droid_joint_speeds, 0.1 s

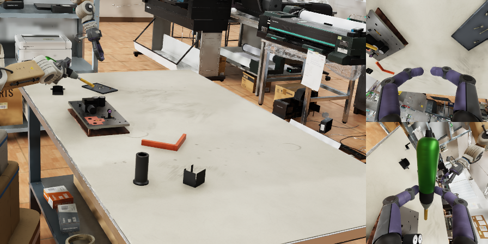R joints 45 26 -60 96 -37 11 72, 376 64 932, 3 98 -21, 46 17 87, 27, tips 0 -23 146, 0 21 145. L joints 102 54 -102 100 -57 2 44, 496 291 925, 36 -30 -88, 11 96 -27, 12, tips 0 15 130, 0 -14 131. Torso joints 470. Base. Camera 766 -1979 1457, 5 94 -33, 100 -2 8

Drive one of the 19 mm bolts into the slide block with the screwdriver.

[0.07, -0.29, -0.44, -0.50, 0.04, 0.52, -1.08, 0.90, 0.000, 0.000, 0.000, 0.000, 0.000, 0.000, 0.07, -0.07, -0.38, -0.48, -0.17, 0.22, -1.75, 0.90, 0.000, 0.000, 0.000, 0.000, 0.000, 0.000, -0.004, 0.000, 0.000, 0.00]
